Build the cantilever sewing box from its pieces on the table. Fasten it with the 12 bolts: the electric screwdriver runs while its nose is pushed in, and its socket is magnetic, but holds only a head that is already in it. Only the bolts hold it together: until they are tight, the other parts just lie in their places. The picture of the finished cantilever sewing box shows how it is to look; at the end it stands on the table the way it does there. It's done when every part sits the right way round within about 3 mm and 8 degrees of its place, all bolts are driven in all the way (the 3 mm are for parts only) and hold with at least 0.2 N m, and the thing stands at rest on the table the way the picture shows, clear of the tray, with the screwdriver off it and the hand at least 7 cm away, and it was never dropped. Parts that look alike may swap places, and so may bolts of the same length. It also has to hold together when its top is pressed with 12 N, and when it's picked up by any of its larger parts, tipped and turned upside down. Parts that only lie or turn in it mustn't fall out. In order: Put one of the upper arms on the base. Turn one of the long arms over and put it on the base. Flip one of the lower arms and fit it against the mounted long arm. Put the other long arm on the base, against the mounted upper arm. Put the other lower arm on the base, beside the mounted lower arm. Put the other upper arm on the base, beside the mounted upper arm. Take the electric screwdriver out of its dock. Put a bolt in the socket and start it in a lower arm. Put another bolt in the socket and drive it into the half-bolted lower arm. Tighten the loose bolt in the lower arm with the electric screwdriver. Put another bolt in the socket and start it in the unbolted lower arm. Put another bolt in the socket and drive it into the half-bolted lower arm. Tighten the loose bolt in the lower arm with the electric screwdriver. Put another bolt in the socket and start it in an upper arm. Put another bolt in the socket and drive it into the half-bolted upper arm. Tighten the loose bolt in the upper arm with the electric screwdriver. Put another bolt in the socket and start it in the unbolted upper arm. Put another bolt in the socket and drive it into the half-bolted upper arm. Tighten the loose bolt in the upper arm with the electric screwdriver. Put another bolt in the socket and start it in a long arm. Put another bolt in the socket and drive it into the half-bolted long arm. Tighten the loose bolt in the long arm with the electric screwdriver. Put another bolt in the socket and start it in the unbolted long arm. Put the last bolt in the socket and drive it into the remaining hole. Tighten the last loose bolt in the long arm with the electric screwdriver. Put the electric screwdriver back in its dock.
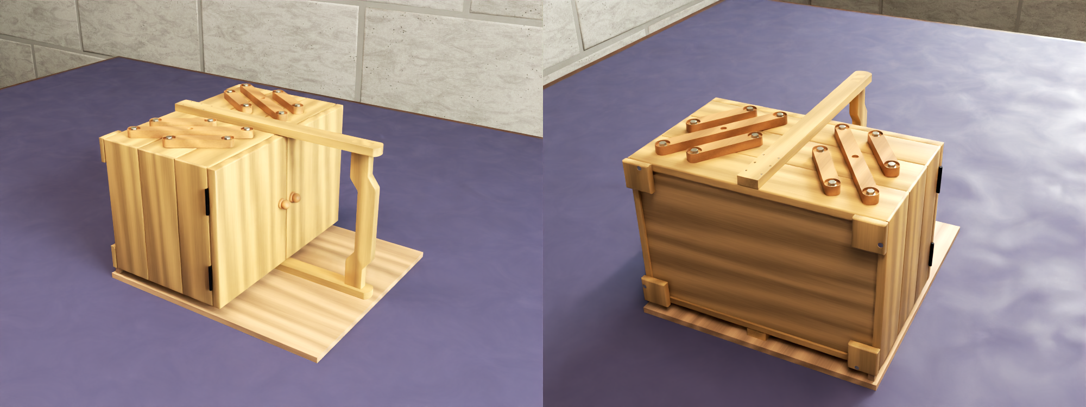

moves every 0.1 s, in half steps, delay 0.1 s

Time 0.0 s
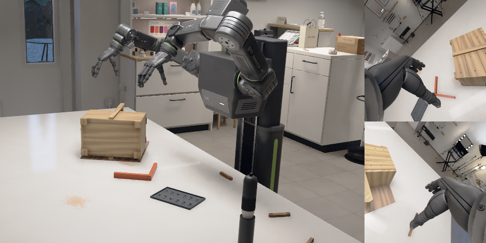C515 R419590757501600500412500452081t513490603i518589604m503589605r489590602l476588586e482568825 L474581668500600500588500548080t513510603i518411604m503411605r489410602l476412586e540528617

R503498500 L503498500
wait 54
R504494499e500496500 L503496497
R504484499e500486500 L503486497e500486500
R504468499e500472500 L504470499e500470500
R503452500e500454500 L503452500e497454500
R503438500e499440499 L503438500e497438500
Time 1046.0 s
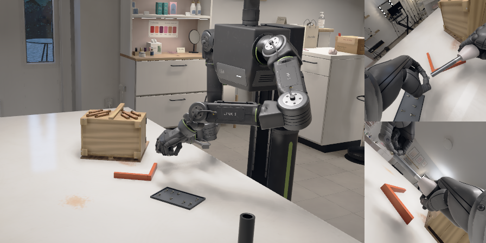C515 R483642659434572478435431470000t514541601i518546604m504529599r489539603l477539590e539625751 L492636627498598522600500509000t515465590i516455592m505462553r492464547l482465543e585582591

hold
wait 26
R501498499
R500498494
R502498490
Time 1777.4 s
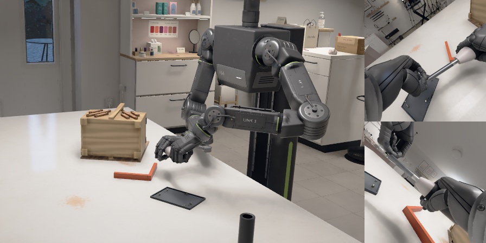C515 R485642638441571461443429458000t513539602i518547604m504528597r489539603l477540591e515623741 L501636612493597521595500532000t510461589i516459591m505464560r492466553l482467549e601591597

hold
Lm500500501r500500501
Lt505499500i501502499
Lt505498499r500501500
Rt499511496 Lt504499500i500502499m500500499r500500499
Lt504501501i499500500
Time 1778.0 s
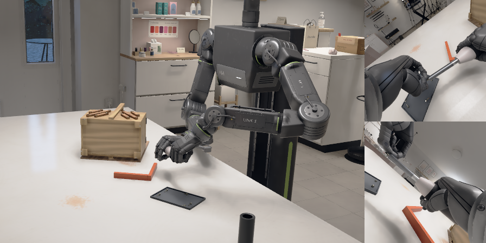C515 R485642638441571461443429458000t513539602i518547604m504528597r489539603l477540591e515623741 L501636611493597521595500532000t511461589i517459591m505464561r492466554l482467549e601591597

Lm500499500r500500501
Lt504502501i499499500m500500501l501500501
Lm500500502
Lt504501501i500499500
Lt505497499i501502498m500499500
Lm500500499r500500499l500500499
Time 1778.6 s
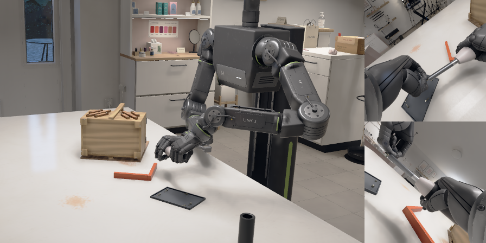C515 R485642638441571461443429458000t513538602i518547604m504528597r489539603l477540591e515623741 L501636612493597521595500532000t510462589i516459591m505464562r492466555l483467549e601591597

hold
Lt504499500i500501499
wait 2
Li500502499
Ri499491496
Li500501499
Lt504501501i499499500
Ri499492497 Lm500500501r500500501l500500501
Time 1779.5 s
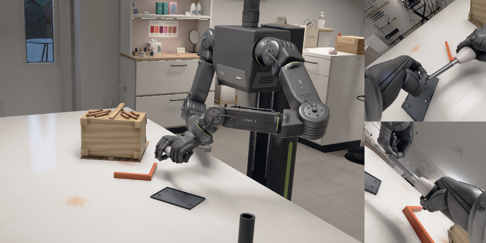C515 R485642638441571461443429458000t513538602i517546604m504528597r489539603l477540591e515623741 L501636611493597521595500532000t511461589i517459591m505464561r492466554l482467549e601591597

Lt504500500i500501499
Rl500499500 Lt504499500
Rt499512495 Li500502499
Lm500500499r500500499l500500499
Lt504500500i500501499
Lt504502501i500499500l500501500
Lm500500501r500500501l500500501
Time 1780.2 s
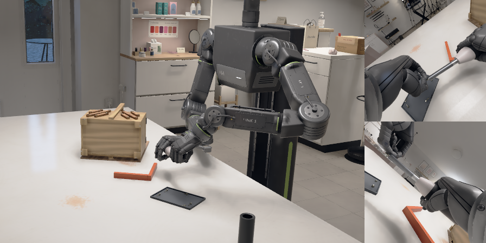C515 R485642638441571461443429458000t513539602i516546604m504528597r489539603l476540591e515623741 L501636612493597521595500532000t510462590i516459591m506463561r492466554l482467549e601591597

Lt504498500i500502499
Lt505497499m500499500r500499500l500499500
Lt504498500i500501499m500500499r500500499l500500499
Lt504501501i500498500
Lm500500501r500500501l500500501
Rl501498499 Li500499500
Rt499511496 Lt504498500i500502499l500500501
Lm500500499r500500499l500500499
Lt504500500i500501499
Rl500499500 Lt504502501i500499500m499500500
Lm500500501r500500501l501500501
Lt504500500i500500499
Lt504499500i500501499
Ri500492498 Lt505498499i501502498r500500499l500500499
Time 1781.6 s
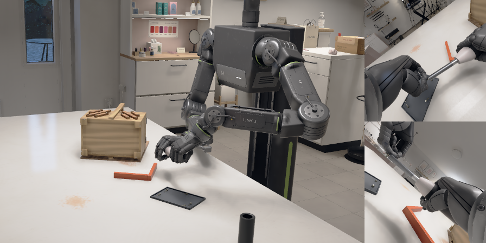C515 R485642638441571461443429458000t513538602i516546604m504528597r489539603l476540591e515623741 L501636612493597521595500532000t510461589i516459591m506463562r492466555l483467550e601591597

Lt505497499i501503498m500500499
Lm500500498r500500498
Ri500491496 Lt504498499l500500499
Lt504499500i499501499
hold
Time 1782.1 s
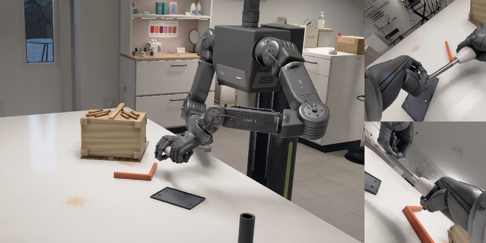C515 R485642638441571461443429458000t513538602i516546604m504528597r489539603l476540591e515623741 L501636611493597521595500532000t511461589i517459591m506463560r492466553l482467548e601591597

Ri501492498 Lm500500501r500500501
Ll500500501
Ri500492497
Ri499490496
hold
Ri500492497
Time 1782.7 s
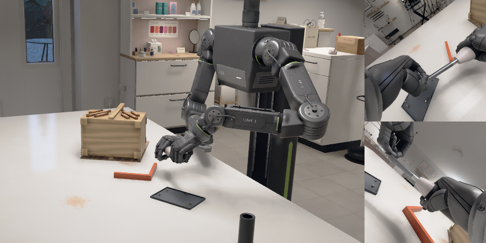C515 R485642638441571461443429458000t513538602i517546604m504528597r489539603l476540591e515623741 L501636612493597521595500532000t510461589i516459591m506464561r492466554l482467549e601591597

R500498506
R500498508
R498498513
R497498517l501498500 Li500501499
R495498521
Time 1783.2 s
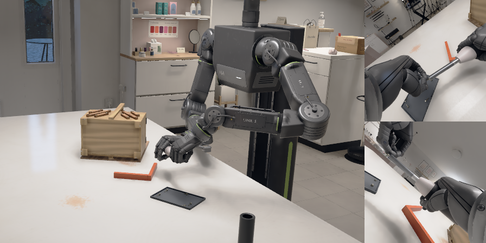C515 R484642639441571461443429458000t513538602i517546604m504528597r489539603l476540591e515623742 L501636612493597521595500532000t510461589i516459591m506464561r492466554l482467549e601591597

R492498524t498512495 Lt504500500
R494498522 Lt504502501i500498500m500500501r500500501
R494496520l502498499 Lt504504501i500497501l500500501
R498498516t498511496 Lt504510502i499491501m500500502
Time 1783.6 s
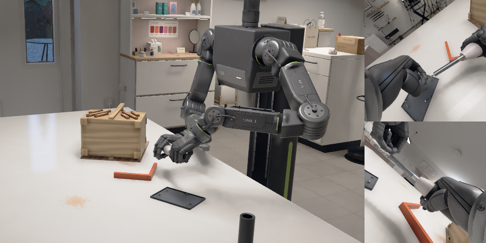C515 R483642643441571461443429458000t513539602i517547604m504528597r489539603l476540592e514623746 L501636612493597521595500532000t510462589i517459591m506464561r492466555l482467549e601591597

R498498513 Lt504505501i499495501
Lt502510502i498490501
hold
Lt504510503
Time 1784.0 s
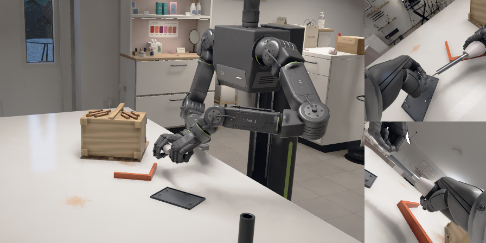C515 R483642644441571461443429458000t513538602i517546604m504528597r489539603l476539591e514623747 L501636612493597521595500532000t510462587i517459589m506464563r492466555l482467550e601591597

hold
hold
hold
R501496501
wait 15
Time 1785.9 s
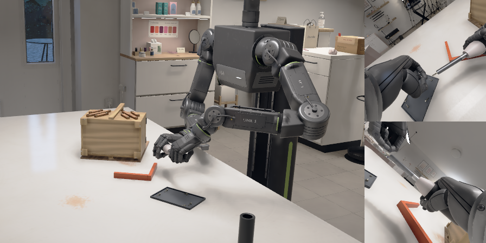C515 R483642644441571461443429458000t513538602i517546604m504528597r489539603l476539591e514623747 L501636612493597521595500532000t510462587i517459589m506464563r492466555l482467550e601591597

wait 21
Rm501500500
hold
Rt499512496
Rm500499499
Rm500498499
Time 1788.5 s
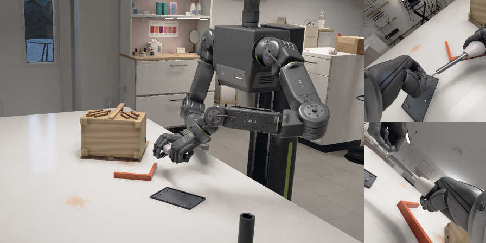C515 R483642644441571461443429458000t514538602i517547604m505527597r489539603l476539591e514623747 L501636612493597521595500532000t510462587i517459589m506464563r492466555l482467550e601591597

Rt498512495
Rm500499499
hold
hold
hold
hold
hold
Rl502498499
hold
hold
hold
hold
hold
hold
hold
hold
hold
hold
hold
hold
Rl501499500
hold
hold
hold
hold
hold
hold
hold
hold
hold
Rm500499500l502498499
hold
hold
hold
Rm500500499
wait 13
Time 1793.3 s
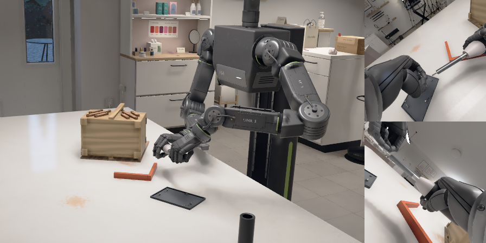C515 R483642644441571461443429458000t513539602i517547604m505528597r489539603l477539591e514623747 L501636612493597521595500532000t510462587i517459589m506464563r492466555l482467550e601591597

hold
Ri499491497
hold
hold
Ri500491497
Rl501499500
hold
Rt498511496m500500501
hold
hold
Rm500499500
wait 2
Rm500500499 Lt503508503i499492503
Lt504512504i498488503
Lt504512503
hold
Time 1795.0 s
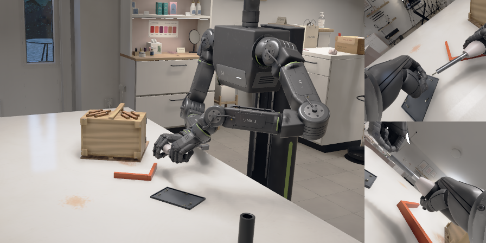C515 R483642644441571461443429458000t513538602i516547604m505528597r489539603l476540592e514623747 L501636612493597521595500532000t510463587i517459589m506464563r492466555l482467550e601591597

hold
Li498488503
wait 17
Rt497512495
hold
hold
Rm500500501l502498499
hold
hold
Rm500500499
Rt498511496m500499499
hold
hold
hold
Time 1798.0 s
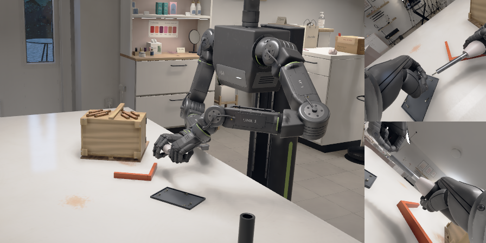C515 R483642644441571461443429458000t513538602i516547604m505528597r489539603l476539591e514623747 L501636612493597521595500532000t510463587i517459589m506464563r492466555l482467550e601591597

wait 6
Rl501499500
hold
hold
hold
hold
hold
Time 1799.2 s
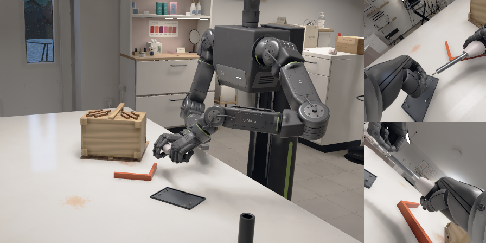C515 R483642644441571461443429458000t513538602i516547604m505528597r489539603l476540592e514623747 L501636612493597521595500532000t510463587i517459589m506464563r492466555l482467550e601591597

hold
hold
hold
hold
Rt497512495 Lt504509503i498491503
Li498490503
hold
hold
Lt504510504
Rl502498499
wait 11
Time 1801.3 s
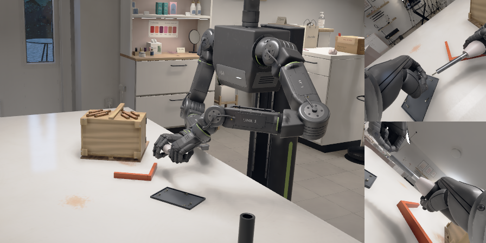C515 R483642644441571461443429458000t513539602i516547604m505528597r489539603l476539591e514623747 L501636612493597521595500532000t510462587i517459589m506464563r492466555l482467550e601591597

hold
hold
Rl501499499
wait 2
Rt498511496
Rl500499500
Rm500499499
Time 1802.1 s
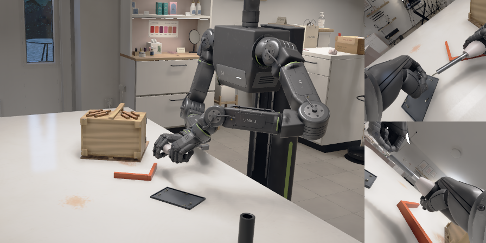C515 R483642644441571461443429458000t513538602i516547604m505528597r489539603l476540591e514623747 L501636612493597521595500532000t510462587i517459589m506464563r492466555l482467550e601591597

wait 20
Rt497512495
hold
Ri501491497
hold
hold
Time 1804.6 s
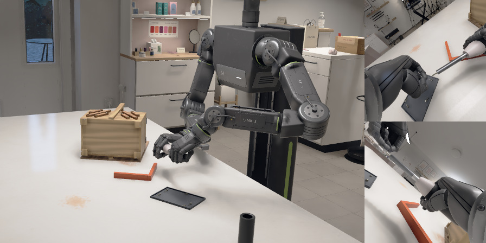C515 R483642644441571461443429458000t513539602i517547604m505528597r489539603l476540591e514623747 L501636612493597521595500532000t510462587i517459589m506464563r492466555l482467550e601591597

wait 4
Rt498511496
hold
hold
hold
Lt503508503i499492503
Lt504514504i498486503
Lt503518503i497481503
Lt502524504i497476503
Lt503528506i496469505
Lt502528510i496467511
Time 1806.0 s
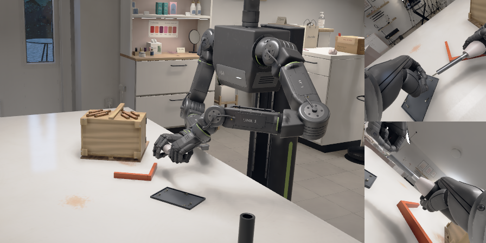C515 R483642644441571461443429458000t513538602i518547604m505528597r489539603l476540591e514623747 L501636612493597521595500532007t511474590i515446591m506464563r492466555l482467550e601591597

Lt501519512i499478513
Lt501520511i500485510
Lt502517505i500491503
Lt500509500i500495499
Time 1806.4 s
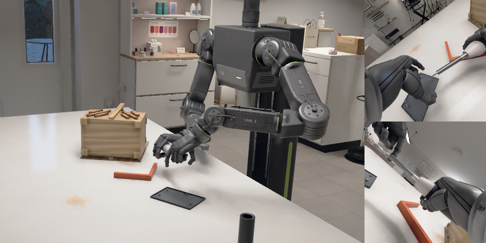C515 R483642644441571461443429458000t513538602i518547604m505528597r489539603l476540591e514623747 L501636612493597521595500532052t513504604i513415605m506464563r492466555l482467550e601591597

Lt499504499
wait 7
Rl501498499
hold
hold
Rl500499500
hold
hold
hold
hold
hold
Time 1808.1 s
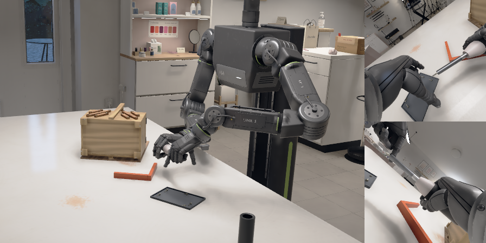C515 R483642644441571461443429458000t513538602i518547604m505528597r489539603l477540591e514623747 L501636612493597521595500532059t512510603i513414605m506464563r492466555l482467550e601591597

Rl501498499
hold
Ri499490496
hold
hold
Rt499512496i500492497l500499500
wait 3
Rt498512495m501500500
hold
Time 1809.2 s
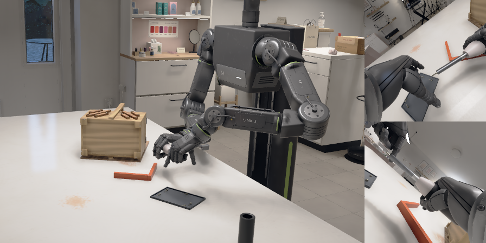C515 R483642644441571461443429458000t513538602i517547604m505528597r489539603l476540591e514623747 L501636612493597521595500532059t512510603i513414605m506464563r492466555l482467550e601591597

Rm500499500
Ri499491497m500498499
Rm500498498l501498499
Rm500499499
hold
Rl500499500
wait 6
Lt500492501i500505500
Lt500489498i500511494
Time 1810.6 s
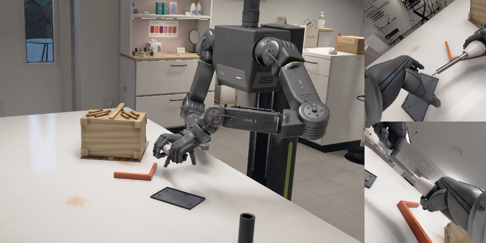C515 R483642644441571461443429458000t513539602i516547604m505528597r489539603l476540591e514623747 L501636612493597521595500532059t512510603i513414605m506464563r492466555l482467550e601591597

Lt500486492i500511491
Lt500488487i500508488
Lt500490489i500507490
Lt501489493i501510494
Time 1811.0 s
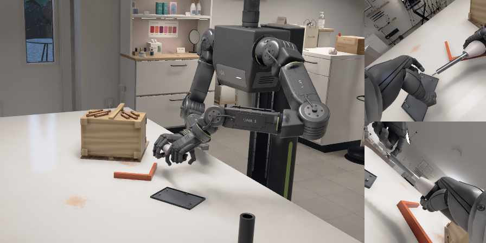C515 R483642644441571461443429458000t513539602i516547604m505528597r489539603l476540591e514623747 L501636612493597521595500532034t513493595i513428596m506464563r492466555l482467550e601591597

Lt501490497i501510497
Lt501490499i501509499
Lt501491500i501511500
Li501510500
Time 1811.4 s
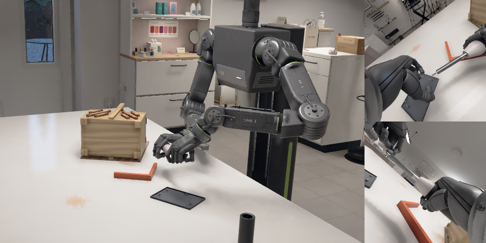C515 R483642644441571461443429458000t513539602i516547604m505528597r489539603l476540591e514623747 L501636612493597521595500532016t514481590i514441591m506464563r492466555l482467550e601591597

Lt501496500i501505500
Lt500495500i500503500
Lt500502499i501504498m500500499
Rm500499499 Lt500495497i502511495m500500497r500500498l500500498
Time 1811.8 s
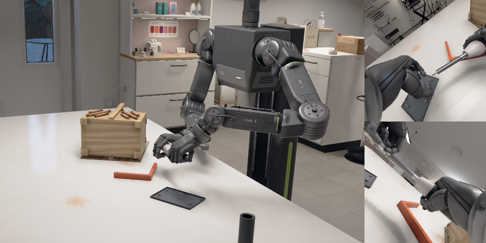C515 R483642644441571461443429458000t513539602i516547604m505528597r489539603l476540591e514623747 L501636612493597521595500532005t515474591i515448592m506464563r492466555l482467550e601591597

Lt501489494i503515492
Lt501487494m500500497r500500497l501500498
Lt500503503i498491505m499500502r500500502l500500502
Lt500503503m499500502r500500502l500500502
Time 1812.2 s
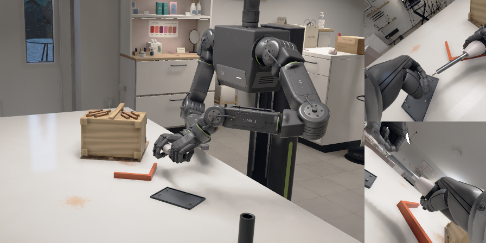C515 R483642644441571461443429458000t513539602i516547604m505528597r489539603l476540591e514623747 L501636612493597521595500532000t515468587i517459587m506464559r492466553l482467548e601591597

Ri501491497
Lm500500501r500500501
hold
hold
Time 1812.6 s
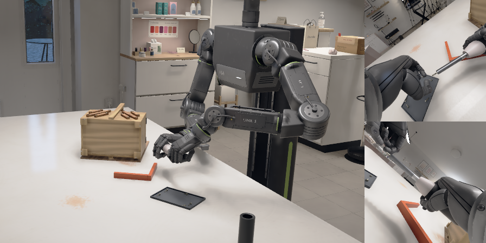C515 R483642644441571461443429458000t513539602i518547604m505528597r489539603l476540591e514623747 L501636612493597521595500532002t515472590i515449592m505464562r492466556l482467550e601591597

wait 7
Ri499490497
hold
Rl501498499
Ri500491497
hold
Rl500499500
hold
hold
hold
Ri499491496
hold
hold
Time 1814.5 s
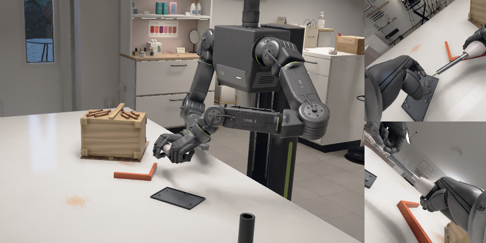C515 R483642644441571461443429458000t513539602i517547604m505528597r489539603l476540591e514623747 L501636612493597521595500532002t515472590i515449592m505464562r492466556l482467550e601591597

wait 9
Ri501492498
hold
Ri501491497
Ri500490496
hold
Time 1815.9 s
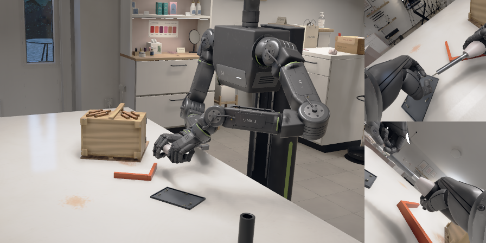C515 R483642644441571461443429458000t513539602i518546604m505528597r489539603l477539591e514623747 L501636612493597521595500532002t515472590i515449592m505464562r492466556l482467550e601591597

hold
hold
hold
Rl501498499
hold
hold
hold
hold
Rl500499500
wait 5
Rl501498499
hold
hold
hold
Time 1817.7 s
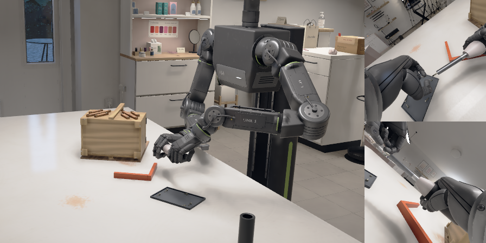C515 R483642644441571461443429458000t513539602i518546604m505528597r489539603l477539591e514623747 L501636612493597521595500532002t515472590i515449592m505464562r492466556l482467550e601591597

hold
Rl500499500
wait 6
Rl501498499
hold
R498494504501498501500 L501494501
R497490506503494503500 L503490500
R491478511508488506500 L500488497500504500500
R488468517514484512500l500499500 L496490493500510500500
R480456522518478516500t499511496 L490502487500520500500
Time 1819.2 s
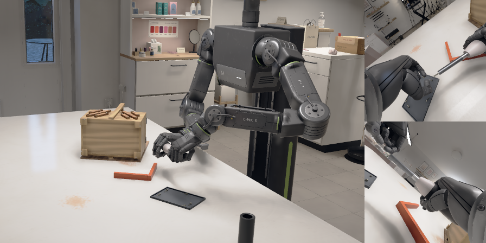C515 R482640644441570460446429454000t513539602i518546604m505528597r489539603l477539591e511623749 L501634611493597521595500531002t515472590i515449592m505464562r492466556l482467550e601590596

R477448525521472522500 L484518483500528500500
R474442528523468525500e422466549 L477534478500536500500
R472440529525466526500 L471548475499542501500
R471438530526466525500m500500501 L468556475499546501500
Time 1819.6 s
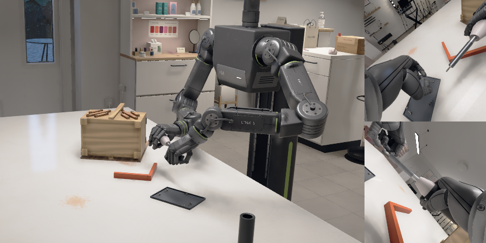C515 R478632648439568459463430439000t514538602i518546604m505528597r489539603l476540591e500618757 L499638608497597522599499515002t515472590i515449592m505464562r492466556l482467550e597590595

R468436530526466525500 L470560477499548501500
R469434532525466526500 L471558478499546501500
R469432532525466526500m500499499l501498499 L472552479499542501500
R468432533523466528500e417416546 L478540485499532501500
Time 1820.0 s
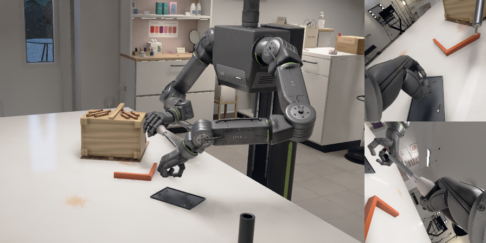C515 R473622653437565457487436424000t514538602i518546604m505528598r489539603l476540591e487609764 L494648604503597522599499489002t515472590i515449592m505464562r492466556l482467550e587594597

R467432532522466526500 L483528491499524501500
R467430532522466526500 L490516495499514501500
R465428533522466526500l500499500
R465426536522466529500
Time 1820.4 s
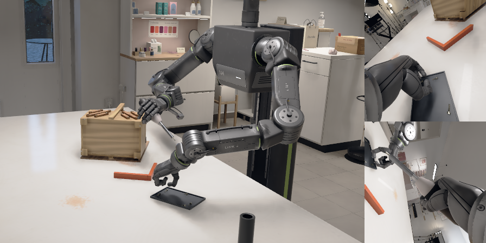C515 R467611657436560453511447416000t514538602i518546604m505528597r489539603l477539590e475594772 L491653602505597522597500476002t515472590i515449592m505464562r492466556l482467550e582596598

R462424536522466529500
R461424537519466529500 L501498501500500500500
R459424538519466529500
R452428543518466530500
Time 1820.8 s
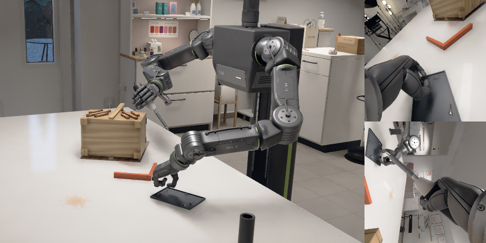C515 R461599662436555447536461415000t514538602i518546604m505528597r489539603l476540591e468575780 L491653602505598521597500475002t515472590i515449592m505464562r492466556l482467550e582596598

R446436548515466530500
R436450555512466530500
R429462562512464530500l501498499
R420470567508464531500i499492497
